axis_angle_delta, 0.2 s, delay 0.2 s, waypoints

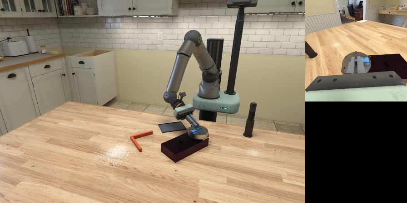R 593 -14 101, 51 76 -40, 83 -56 2, 6. Base. Camera 1518 95 608, -87 -32 -38, -34 94 -2

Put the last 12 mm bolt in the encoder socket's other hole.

position: 0.1 -0.2 -0.2; rotation: 0.89 -0.43 -0.17 2.1; gripper: 0.0
